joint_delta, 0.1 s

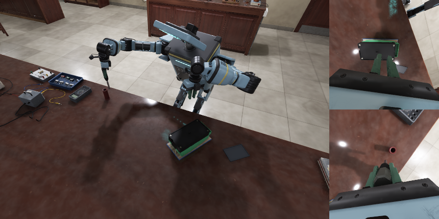R joints 123 56 -74 81 -100 103 -126, 585 -441 273, 16 -10 -98, -53 -85 0, 29. L joints 145 47 -87 103 -67 106 -60, 463 240 350, 1 0 -100, -87 50 0, 16. Torso joints 380. Base. Camera 1158 567 1009, -55 -42 -72, -62 79 1

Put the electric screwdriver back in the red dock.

R496513498447475488496490 L500500500500500500499500
